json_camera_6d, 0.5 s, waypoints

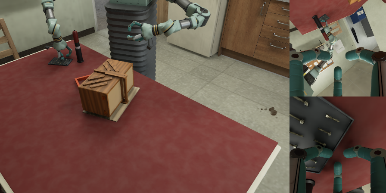R -593 -289 1739, 3 67 74, 16 -74 66, 27, tips 0 -21 133, 19 11 132, -19 11 132. L -94 -357 1367, -95 8 30, -19 62 -76, 35, tips 0 26 132, 22 -13 132, -22 -13 132. Base. Camera 835, -1 -79 -61
{"right": {"position": [-0.593, -0.289, 1.739], "rotation": [-0.987, -0.096, 0.131, 0.159, -0.737, 0.656], "gripper": 0.027, "thumb": [0.000, -0.021, 0.133], "index": [0.019, 0.011, 0.132], "middle": [-0.019, 0.011, 0.132]}, "left": {"position": [-0.094, -0.357, 1.367], "rotation": [0.251, 0.782, 0.571, -0.188, 0.618, -0.764], "gripper": 0.035, "thumb": [0.000, 0.026, 0.132], "index": [0.022, -0.013, 0.132], "middle": [-0.022, -0.013, 0.132]}, "base": [0.000, 0.000, 0.000]}

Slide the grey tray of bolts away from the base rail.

{"right": {"position": [-0.584, -0.326, 1.788], "rotation": [-0.987, -0.100, 0.125, 0.158, -0.736, 0.658], "gripper": 0.024, "thumb": [0.000, -0.018, 0.131], "index": [0.019, 0.011, 0.132], "middle": [-0.019, 0.011, 0.132]}, "left": {"position": [-0.093, -0.357, 1.367], "rotation": [0.252, 0.783, 0.569, -0.185, 0.616, -0.765], "gripper": 0.036, "thumb": [0.000, 0.026, 0.132], "index": [0.022, -0.013, 0.132], "middle": [-0.022, -0.013, 0.132]}, "base": [0.000, 0.000, 0.000]}
